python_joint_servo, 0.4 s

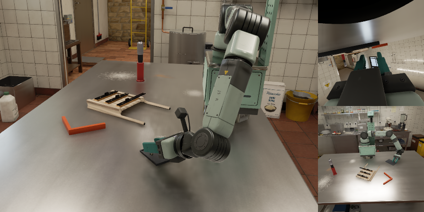R joints -89 84 -16 67 -39 77 -31, 260 392 42, 71 -59 -38, 65 76 3, 36. Camera 167 1158 469, 9 -93 -36, -99 -11 3
arm.servo_j([-1.548, 1.472, -0.280, 1.162, -0.673, 1.344, -0.542])
arm.gripper.move(0.036)

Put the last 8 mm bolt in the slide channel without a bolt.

arm.servo_j([-1.552, 1.483, -0.272, 1.151, -0.687, 1.348, -0.576])
